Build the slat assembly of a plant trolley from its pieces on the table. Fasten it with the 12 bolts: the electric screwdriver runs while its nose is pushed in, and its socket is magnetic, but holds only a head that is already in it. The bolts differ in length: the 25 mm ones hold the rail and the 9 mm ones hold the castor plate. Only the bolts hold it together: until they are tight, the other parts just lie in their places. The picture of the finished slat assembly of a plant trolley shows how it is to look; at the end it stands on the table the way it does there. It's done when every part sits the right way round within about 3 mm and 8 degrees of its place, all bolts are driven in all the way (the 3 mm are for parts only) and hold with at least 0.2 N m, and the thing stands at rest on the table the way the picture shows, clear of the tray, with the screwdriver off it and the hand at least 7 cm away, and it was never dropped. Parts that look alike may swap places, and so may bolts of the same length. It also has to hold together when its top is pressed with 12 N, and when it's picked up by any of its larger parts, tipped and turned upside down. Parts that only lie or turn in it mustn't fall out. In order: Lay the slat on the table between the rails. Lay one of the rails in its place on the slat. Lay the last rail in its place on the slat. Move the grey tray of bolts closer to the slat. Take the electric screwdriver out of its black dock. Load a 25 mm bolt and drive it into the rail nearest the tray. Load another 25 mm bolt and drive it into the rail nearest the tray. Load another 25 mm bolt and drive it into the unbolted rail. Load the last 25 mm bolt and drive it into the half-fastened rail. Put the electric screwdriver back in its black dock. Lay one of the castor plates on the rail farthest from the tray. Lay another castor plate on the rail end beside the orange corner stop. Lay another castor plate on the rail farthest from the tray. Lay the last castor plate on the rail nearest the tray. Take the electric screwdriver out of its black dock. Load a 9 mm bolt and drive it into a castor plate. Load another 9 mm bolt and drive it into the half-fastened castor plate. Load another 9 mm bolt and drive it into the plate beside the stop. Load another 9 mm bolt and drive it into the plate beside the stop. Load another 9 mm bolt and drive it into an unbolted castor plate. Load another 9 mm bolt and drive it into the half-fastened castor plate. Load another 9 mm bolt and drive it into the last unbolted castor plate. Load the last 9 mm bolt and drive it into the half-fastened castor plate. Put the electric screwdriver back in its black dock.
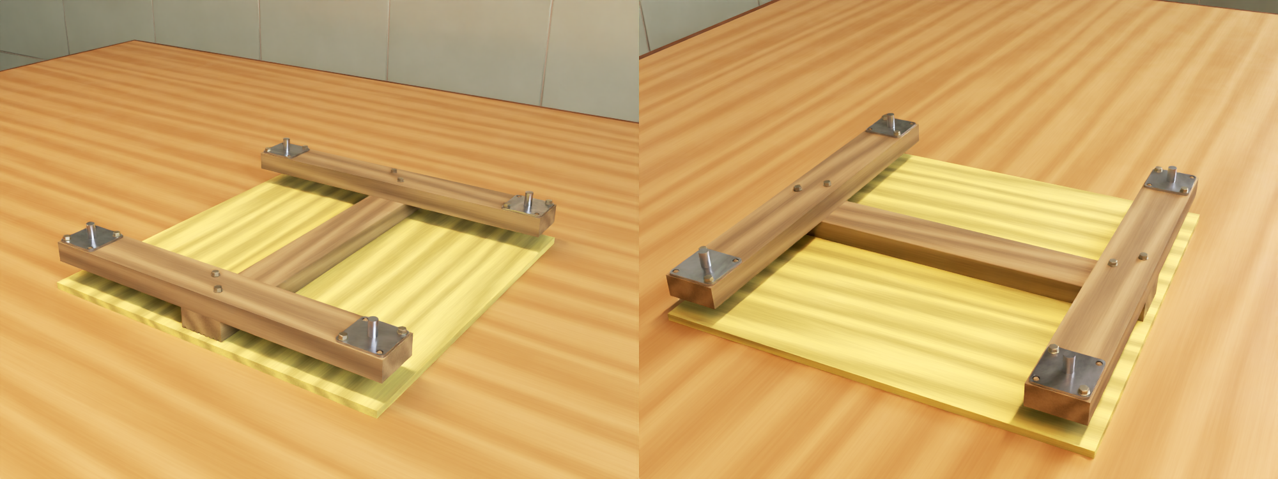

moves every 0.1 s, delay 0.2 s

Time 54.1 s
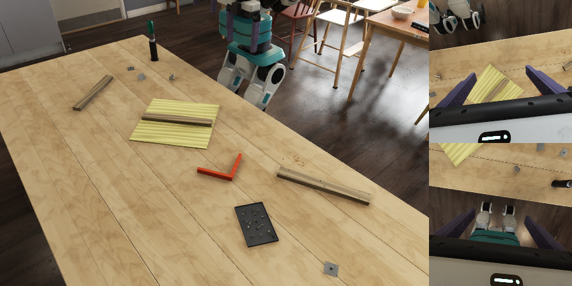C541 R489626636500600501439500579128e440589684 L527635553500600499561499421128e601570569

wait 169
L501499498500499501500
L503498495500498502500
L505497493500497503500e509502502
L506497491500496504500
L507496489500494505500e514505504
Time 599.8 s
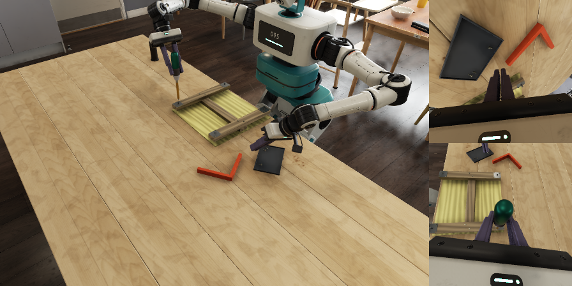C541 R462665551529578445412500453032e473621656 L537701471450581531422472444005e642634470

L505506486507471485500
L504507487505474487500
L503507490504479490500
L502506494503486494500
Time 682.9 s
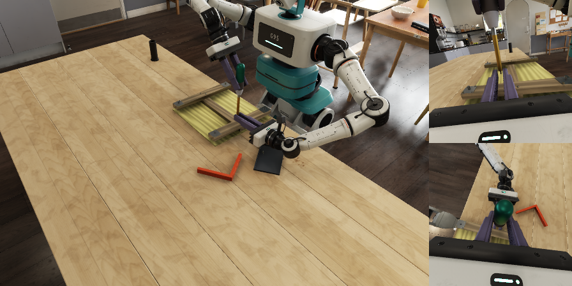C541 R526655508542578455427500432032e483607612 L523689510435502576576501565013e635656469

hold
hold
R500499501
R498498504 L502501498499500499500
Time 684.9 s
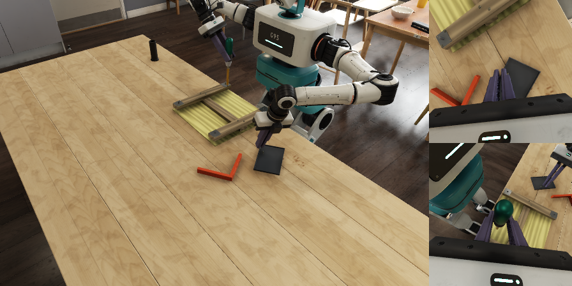C541 R518658574552578466447499415032e478621670 L544703478484597519596511526006e630633467

R498510531501496500500 L505504493493503495500
R498508519501497499500 L503502497497502498500
R499505510
R499502504500499500500 L500501500
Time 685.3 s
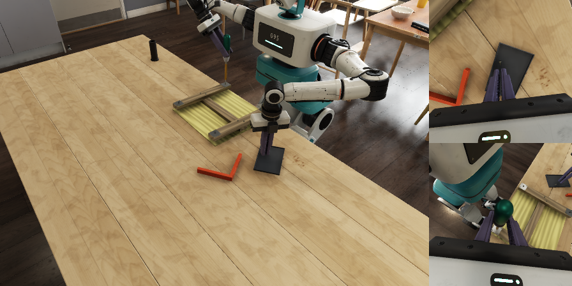C541 R517663592555578470453500412032e484629684 L548706472499600501599501516006e623630467

R500500501
hold
hold
hold
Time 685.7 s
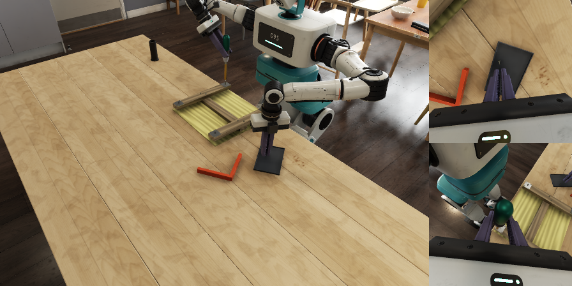C541 R517664595556578472455500411032e485630686 L548706472500600500599500516006e623630467

hold
hold
hold
hold
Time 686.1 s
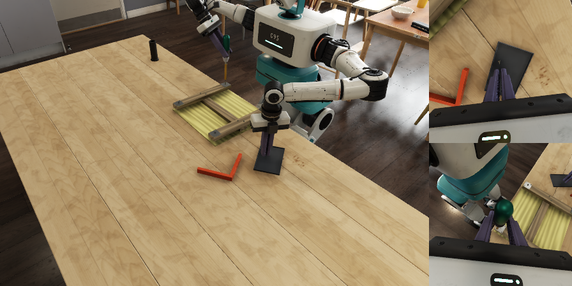C541 R517664594556578472455500411032e485630686 L548706472500600500599500516006e623630467

hold
hold
hold
hold
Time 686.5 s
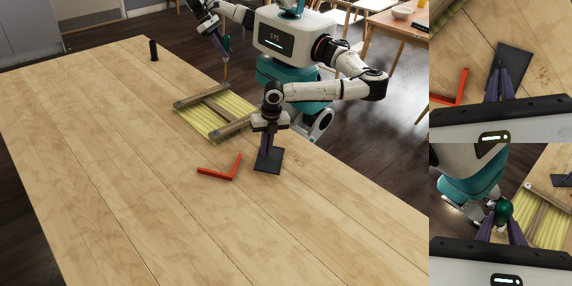C541 R517664594556578472455500411032e485630686 L548706472500600500599500516006e623630467

hold
hold
hold
hold
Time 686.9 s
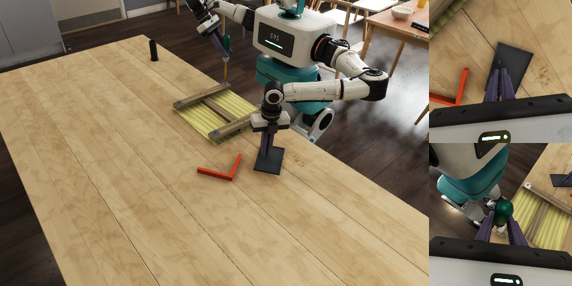C541 R517664594556578472455500411032e485630686 L548706472500600500599500516006e623630467

hold
hold
hold
hold
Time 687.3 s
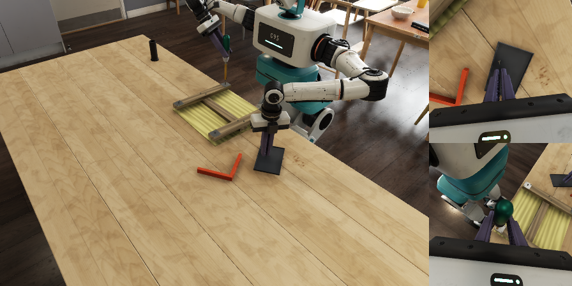C541 R517664594556578472455500411032e485630686 L548706472500600500599500516006e623630467

hold
hold
hold
hold
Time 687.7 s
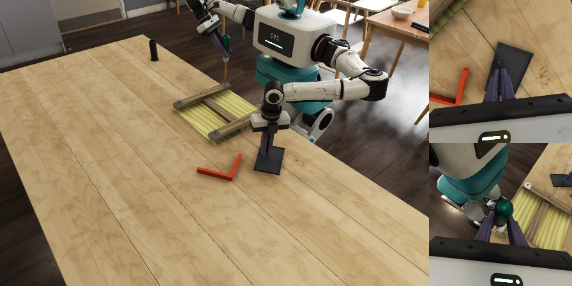C541 R517664594556578472455500411032e485630686 L548706472500600500599500516006e623630467

hold
hold
hold
hold
